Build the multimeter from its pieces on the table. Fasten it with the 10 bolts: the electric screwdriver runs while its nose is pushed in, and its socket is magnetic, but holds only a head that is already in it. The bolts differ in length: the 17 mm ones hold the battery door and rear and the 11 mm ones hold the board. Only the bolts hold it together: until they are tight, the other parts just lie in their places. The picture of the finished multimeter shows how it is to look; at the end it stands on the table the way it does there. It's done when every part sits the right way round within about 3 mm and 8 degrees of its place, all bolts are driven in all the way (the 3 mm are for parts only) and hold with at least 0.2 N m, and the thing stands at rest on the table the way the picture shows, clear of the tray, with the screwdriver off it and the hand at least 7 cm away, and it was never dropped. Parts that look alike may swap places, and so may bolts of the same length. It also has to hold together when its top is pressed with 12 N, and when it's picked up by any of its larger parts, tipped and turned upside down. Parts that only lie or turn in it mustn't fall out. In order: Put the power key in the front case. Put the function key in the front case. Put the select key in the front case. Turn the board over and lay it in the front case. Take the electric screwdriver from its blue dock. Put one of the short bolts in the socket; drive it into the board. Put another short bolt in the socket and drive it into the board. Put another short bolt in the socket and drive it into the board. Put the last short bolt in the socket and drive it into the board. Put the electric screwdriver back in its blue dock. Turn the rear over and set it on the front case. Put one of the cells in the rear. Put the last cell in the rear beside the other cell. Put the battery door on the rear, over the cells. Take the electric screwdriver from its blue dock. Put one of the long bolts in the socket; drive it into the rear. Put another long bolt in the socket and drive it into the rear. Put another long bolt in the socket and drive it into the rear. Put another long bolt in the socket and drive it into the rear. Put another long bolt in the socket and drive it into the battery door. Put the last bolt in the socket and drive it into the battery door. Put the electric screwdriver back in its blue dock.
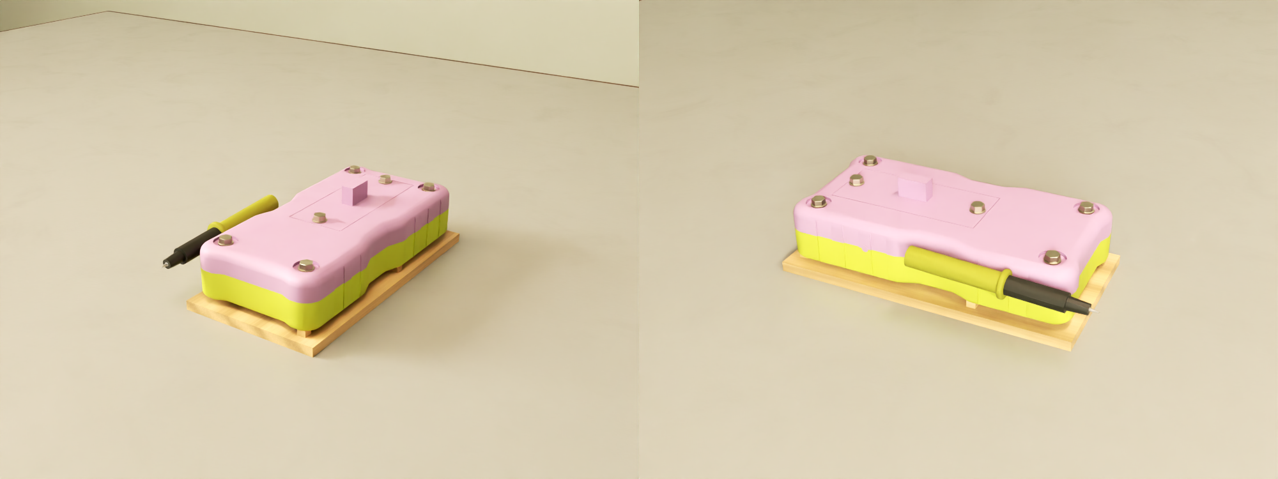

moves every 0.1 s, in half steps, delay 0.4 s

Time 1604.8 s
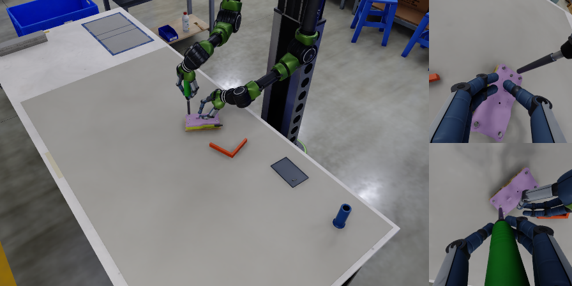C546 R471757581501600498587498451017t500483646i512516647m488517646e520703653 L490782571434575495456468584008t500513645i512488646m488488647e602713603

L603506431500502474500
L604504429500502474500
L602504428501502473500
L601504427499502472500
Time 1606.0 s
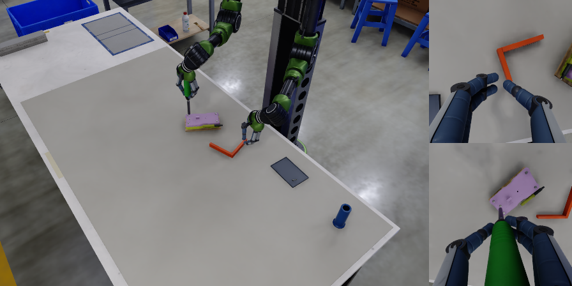C546 R471757581501600498587498451017t500483646i512516647m488517646e520703653 L543787532472596497449487585008t500513645i512488646m488488647e600712594

L602504425500504474500
L603502423499504472500
L603504423499502472500
L602506425500502474500
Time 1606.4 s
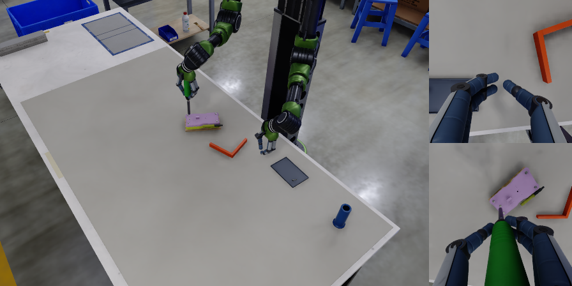C546 R471757581501600498587498451017t500483646i512516647m488517646e520703653 L561789519486599498449494586008t500513645i512488646m488488647e599711584

L595512430500502477500
L587514438499502479500
L563516455499502482500
L541514474
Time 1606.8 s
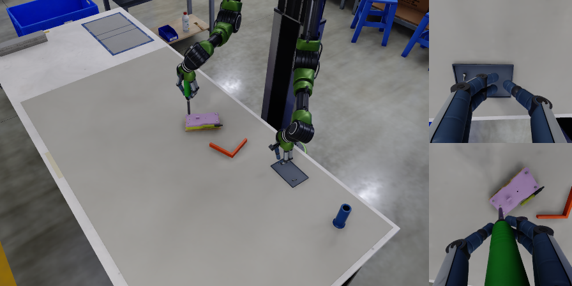C546 R471757581501600498587498451017t500483646i512516647m488517646e520703653 L580790506502600499450502587008t500513645i512488646m488488647e600707571

L519510489
hold
L502500501
hold
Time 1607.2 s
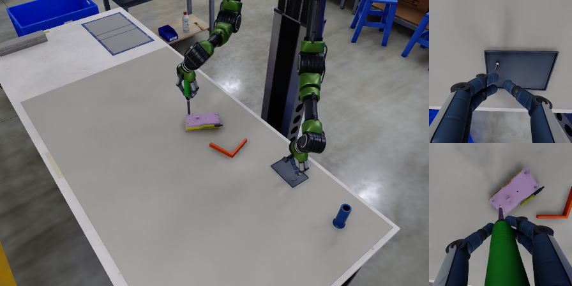C546 R471757581501600498587498451017t500483646i512516647m488517646e520703653 L594793495513599499452507587008t500513645i512488646m488488647e601701559

hold
hold
hold
hold
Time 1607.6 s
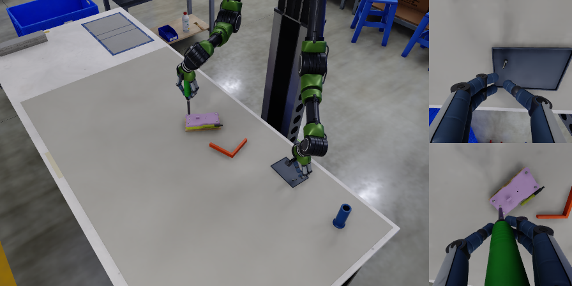C546 R471757581501600498587498451017t500483646i512516647m488517646e520703653 L595795494514599499452508587008t500513645i512488646m488488647e601701557

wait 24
L498500503
L493506502500496500500
L486516499498492499500
L478528496498490499500
L477532494498490499500
L483528499500492500500
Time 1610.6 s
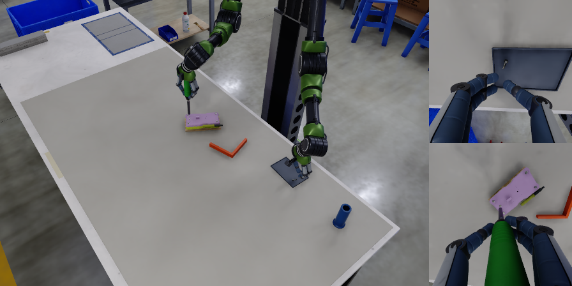C546 R471757581501600498587498451017t500483646i512516647m488517646e520703653 L595795494514599499452508587008t500513645i512488646m488488647e601700557

L492516501
hold
L500500503
hold
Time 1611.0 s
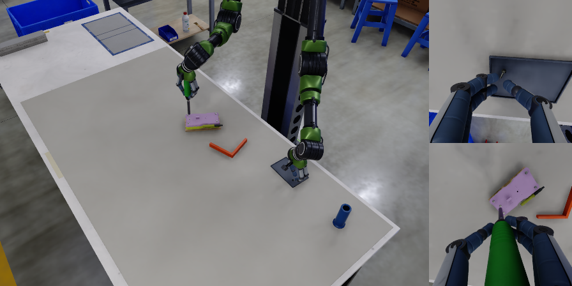C546 R471757581501600498587498451017t500483646i512516647m488517646e520703653 L591800493515599499447509584008t500513645i512488646m488488647e599696550

hold
hold
hold
hold
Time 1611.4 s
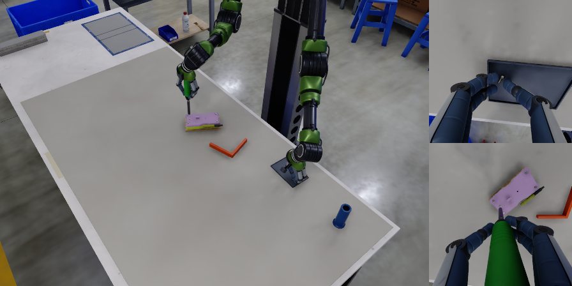C546 R471757581501600498587498451017t500483646i512516647m488517646e520703653 L591802493515599499446509584008t500513645i512488646m488488647e599695549

L501498506
L501500506
Rm500490497 L501502506
hold
L499500504
L500500503
L500496503
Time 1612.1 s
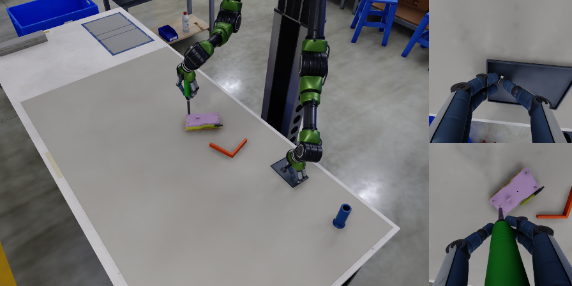C546 R471757581501600498587498451017t500483646i512516647m488517646e520703653 L591802493515599500446508584008t500513645i512488646m488488647e599695548

hold
hold
hold
hold
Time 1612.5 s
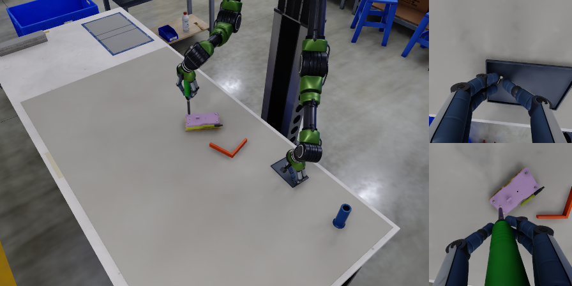C546 R471757581501600498587498451017t500483646i512516647m488517647e520703653 L591802493515599500446508584008t500513645i512488646m488488647e599694548

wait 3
L500498503
hold
L502498501
hold
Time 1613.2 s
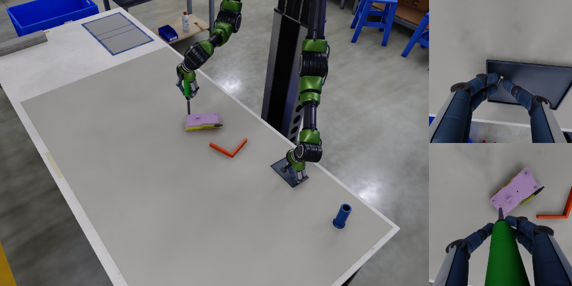C546 R471757581501600498587498451017t500483646i512516647m488517647e520703653 L591802493515599500446508584008t500513645i512488646m488488647e599695548

Lt500496500i500504500m500506499
Lm500506500
L500498503t500495500i500504500
Lt500496500i500505500m500504500
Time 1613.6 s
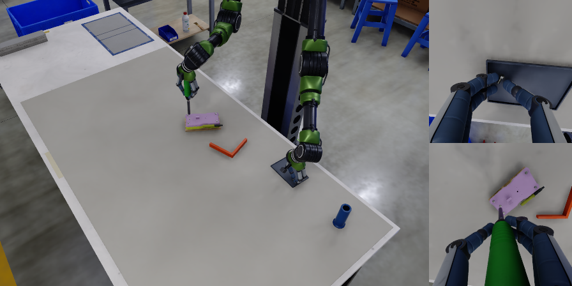C546 R471757581501600498587498451017t500483646i512516647m488517647e520703653 L591802493515599500446508584008t500513645i512488646m488488647e599694547

Lt500499500i500501500m500501500
Lt500495498i500504498m500505498
Lt500490495i500508496m500509496
Lt500485492i500511495m500513494
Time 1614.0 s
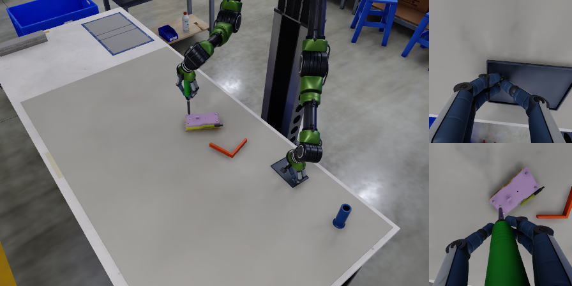C546 R471757581501600498587498451017t500483646i512516647m488517647e520703653 L591802493515599500446508584000t500508645i512493646m488494647e599694547

hold
Lt500489494m500510495
hold
hold
